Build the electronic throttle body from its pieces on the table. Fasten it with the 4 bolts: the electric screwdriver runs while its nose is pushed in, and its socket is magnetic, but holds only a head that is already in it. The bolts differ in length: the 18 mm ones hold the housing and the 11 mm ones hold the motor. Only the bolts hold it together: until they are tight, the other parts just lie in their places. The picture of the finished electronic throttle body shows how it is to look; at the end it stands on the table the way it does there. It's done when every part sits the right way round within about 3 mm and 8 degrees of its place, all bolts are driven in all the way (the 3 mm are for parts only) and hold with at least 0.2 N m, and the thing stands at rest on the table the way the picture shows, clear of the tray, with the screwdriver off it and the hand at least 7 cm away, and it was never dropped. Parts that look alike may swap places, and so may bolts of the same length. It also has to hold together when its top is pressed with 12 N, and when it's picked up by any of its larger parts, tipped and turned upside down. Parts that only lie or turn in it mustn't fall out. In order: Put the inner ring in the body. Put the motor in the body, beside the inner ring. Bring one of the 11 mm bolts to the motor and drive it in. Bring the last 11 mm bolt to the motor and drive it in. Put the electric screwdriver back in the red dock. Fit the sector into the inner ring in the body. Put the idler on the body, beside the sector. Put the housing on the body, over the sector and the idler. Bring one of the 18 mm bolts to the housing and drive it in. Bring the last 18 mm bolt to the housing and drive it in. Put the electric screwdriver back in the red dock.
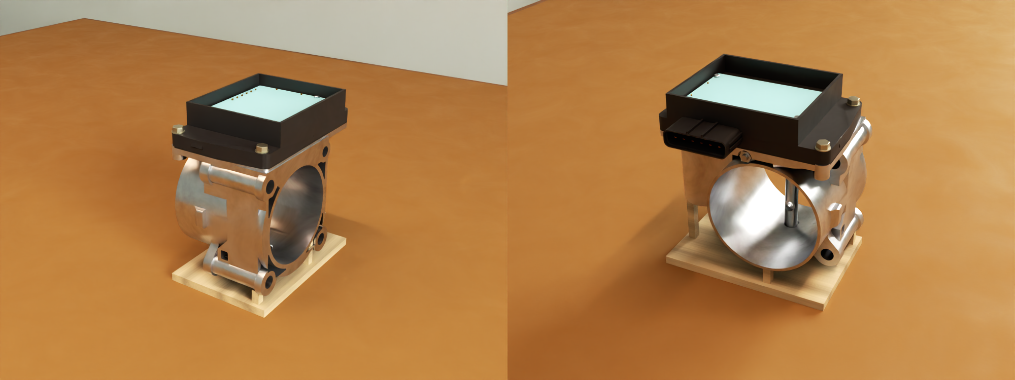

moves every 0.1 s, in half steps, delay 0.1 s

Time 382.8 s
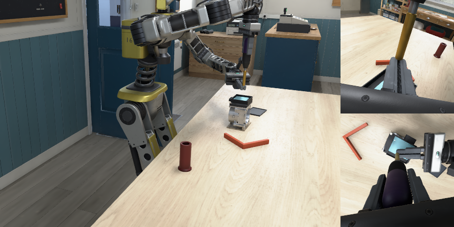C519 R584564631500600500476500597035e542518572 L585602630508515401400500492003e549586749

R500496500
hold
hold
hold
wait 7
L500500500500500500515
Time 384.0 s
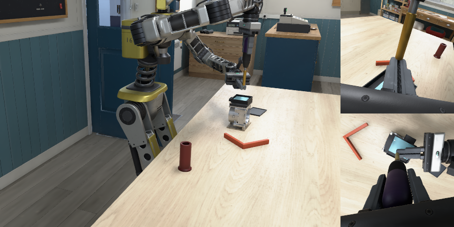C519 R585563630500600500476500597035e542518573 L585602630508515401400500492003e549586748

L500500500500500500513
hold
hold
L500500500500500500515
L500500503
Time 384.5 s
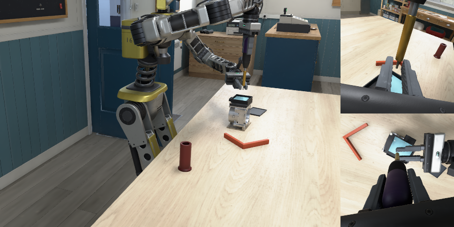C519 R584563631499600500476500597035e542518573 L585601630508515401400500492027e549586748

L500500506500500500533
L498500510
R499498499 L498498513500500500523
R501502489 L498498513
R503510473 L498500510500500500507
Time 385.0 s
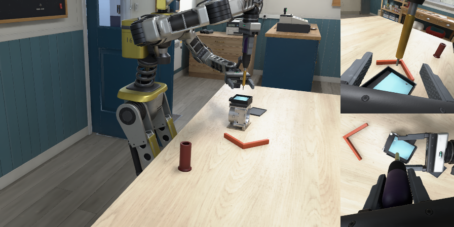C519 R585564630500600500476500597035e542518572 L584601633508515401400500492082e547585750

R505520455e488508465 L500500506
R507528445 L501498504
R505536455
R501540472
R501532489
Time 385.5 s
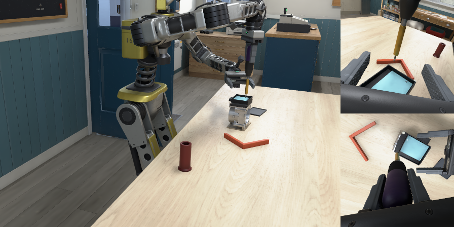C519 R586572618500600500476500597035e540523563 L584601634508515401400500492090e546585751

R500522497
hold
hold
R499498501
hold
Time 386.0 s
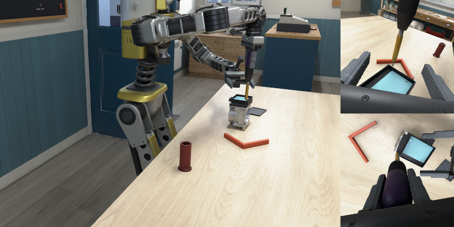C519 R586576618499600500476500597035e540525562 L584601634508515401400500492090e546585751

hold
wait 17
R500502500
R500506500
R500506500
R500504500
